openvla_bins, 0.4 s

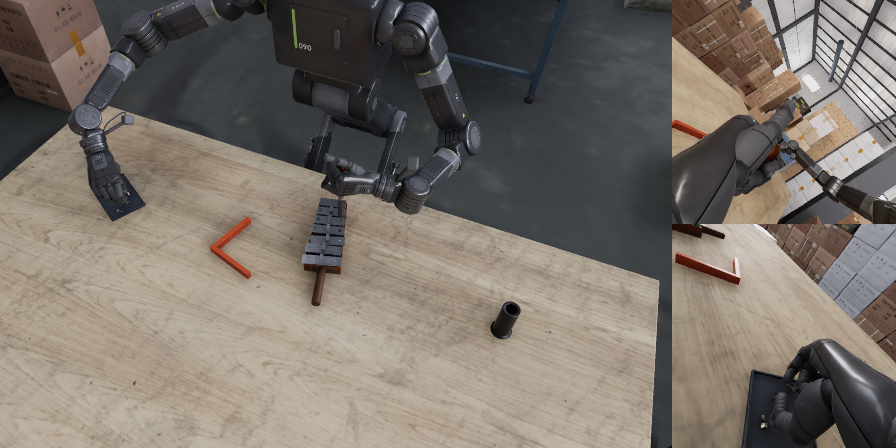R -564 -69 1422, 17 71 68, 32 61 -72, 5, tips 18 32 106, 18 62 108, 6 43 74, -10 40 66, -21 39 59. L -23 -164 1233, -65 -70 30, 73 -46 51, 0, tips 68 -94 79, 22 -32 70, 5 -30 61, -11 -28 58, -29 -50 72. Base. Camera 1083, 1 -64 -77

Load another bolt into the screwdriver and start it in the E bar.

128 128 130 130 173 165 15 128 128 128 128 128 128 128 128 128 128 128 128 128 128 128 128 128 128 128 128 128 0 128 128 128 128 128 128 128 128 128 128 128 128 128 128 128 128 128 128
